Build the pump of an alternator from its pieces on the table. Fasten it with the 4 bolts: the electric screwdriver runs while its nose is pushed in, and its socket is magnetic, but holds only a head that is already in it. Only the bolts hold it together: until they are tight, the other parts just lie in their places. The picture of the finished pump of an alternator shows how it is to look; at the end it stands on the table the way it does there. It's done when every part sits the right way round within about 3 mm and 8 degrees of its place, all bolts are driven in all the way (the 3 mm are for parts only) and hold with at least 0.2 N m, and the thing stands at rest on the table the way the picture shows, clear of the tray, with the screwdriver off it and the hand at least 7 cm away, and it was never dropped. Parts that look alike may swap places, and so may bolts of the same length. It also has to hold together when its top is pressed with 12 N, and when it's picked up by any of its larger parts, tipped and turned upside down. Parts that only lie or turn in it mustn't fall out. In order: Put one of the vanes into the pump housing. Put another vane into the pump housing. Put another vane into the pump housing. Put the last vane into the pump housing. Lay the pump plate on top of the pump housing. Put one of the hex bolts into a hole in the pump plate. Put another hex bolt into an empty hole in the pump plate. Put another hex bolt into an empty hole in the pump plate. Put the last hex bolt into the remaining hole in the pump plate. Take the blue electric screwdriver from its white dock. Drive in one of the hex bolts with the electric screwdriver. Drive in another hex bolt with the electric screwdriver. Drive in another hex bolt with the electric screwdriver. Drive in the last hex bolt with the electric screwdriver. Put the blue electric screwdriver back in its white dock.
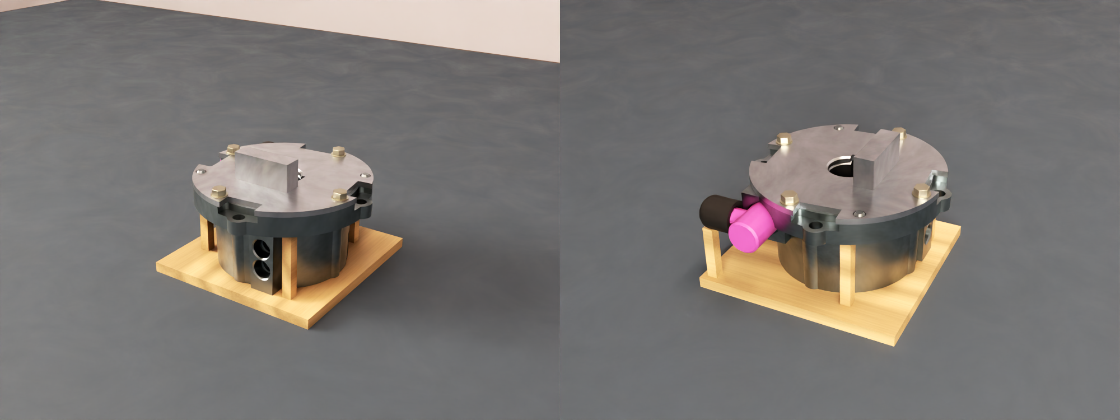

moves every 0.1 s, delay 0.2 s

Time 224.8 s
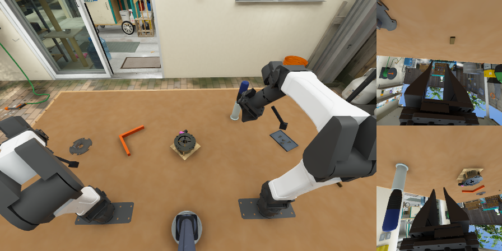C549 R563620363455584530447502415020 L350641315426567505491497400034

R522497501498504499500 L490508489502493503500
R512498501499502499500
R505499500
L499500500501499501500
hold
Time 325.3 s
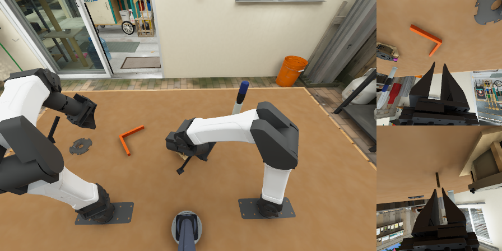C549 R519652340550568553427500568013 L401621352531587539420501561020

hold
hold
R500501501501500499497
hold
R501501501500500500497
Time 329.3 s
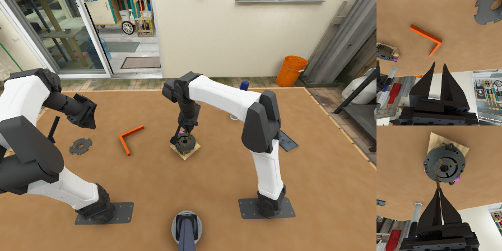C549 R498634357509596527402504519004 L401621352531587539420501561020

R495508510497491503500
R499505507
R502503505
R501503503
hold
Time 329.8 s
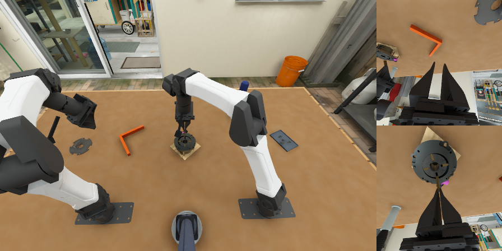C549 R494637362500598521400500501004 L401621352531587539420501561020

hold
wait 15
R500501500500499501500
hold
R499502500
R499505500499500500500
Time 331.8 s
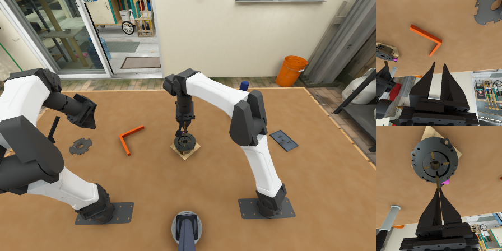C549 R495638362500598521400500501004 L401621352531587539420501561020

R499507499
R498508499499499500500
R498508499
R498507499
R498506499
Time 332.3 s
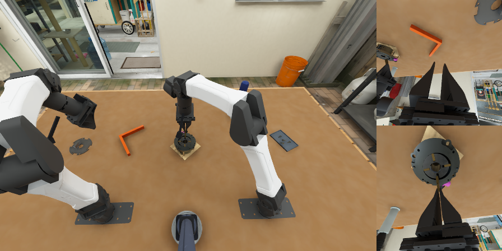C549 R495640362500598520400500500004 L401621352531587539420501561020

hold
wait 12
R500501500
R500500501501499500500
R499500501503499500500
R500500501505500499500
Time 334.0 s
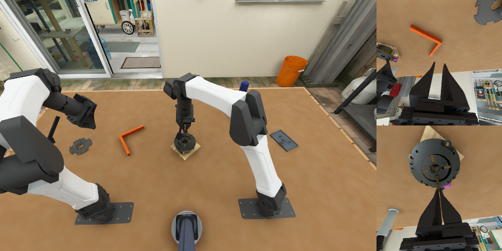C549 R495642362500598520400500500004 L401621352531587539420501561020

R500499501508501499500
R500499501511501499500
R500498500514500500500
R500499499516500500500
R500499498517501500500
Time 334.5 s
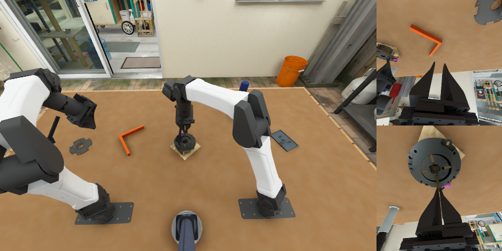C549 R495642362501595530400501500004 L401621352531587539420501561020

R499500498518501500500
R499500497518501500500
R499500497517500500500
R499500498517500501500
R499501498516501501500
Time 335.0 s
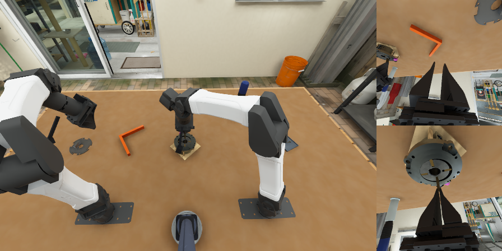C549 R495642361502584555400502500004 L401621352531587539420501561020

R499503499515501501500
R499505500512501501500
R499507500510500500500
R499508501507500500500
R500508501
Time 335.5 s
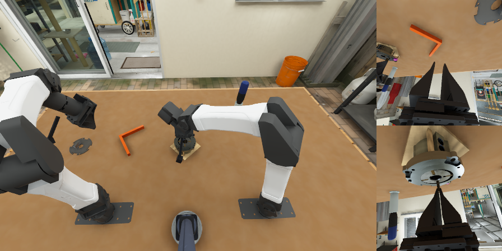C549 R495643359501570572400501501004 L401621352531587539420501561020

R499506501503500500500
hold
hold
hold
R499502501
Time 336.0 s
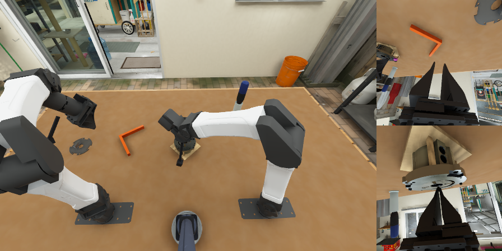C549 R495646359502565576400502501004 L401621352531587539420501561020

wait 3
R498501500500499500514
R498501500500499500504
hold
hold
R498502500499500501507
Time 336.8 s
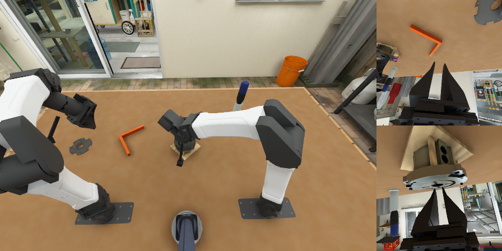C549 R495646359502565576400503501005 L401621352531587539420501561020

R498500500
R498498500499499502505
R498495500
R497492499500500501503
R495489499
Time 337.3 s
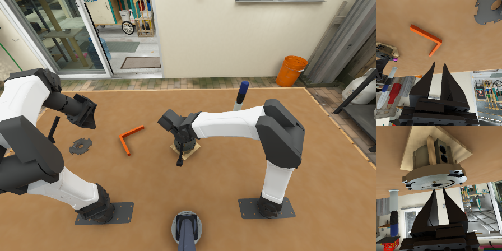C549 R495646359502565576400502500017 L401621352531587539420501561020

R495488500
R494489500
R495492500
R497495500
R499498500500501500505
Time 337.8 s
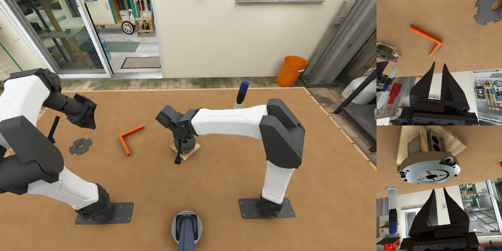C549 R492641359501565576400501500020 L401621352531587539420501561020

hold
R501500500500501499497
hold
hold
hold
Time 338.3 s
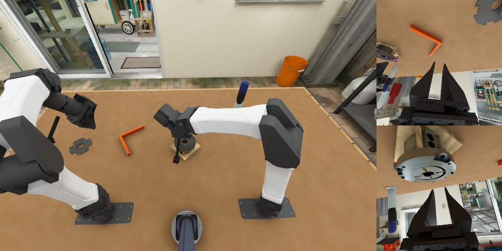C549 R492640359501565576400501501022 L401621352531587539420501561020

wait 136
R502496501 L499498500
R503491502 L498496500499499500505
R507486502499498499500 L494497500497497501500
R512484501496495497500 L488501499494495501500
R523484501492491494500 L479509500490493503500
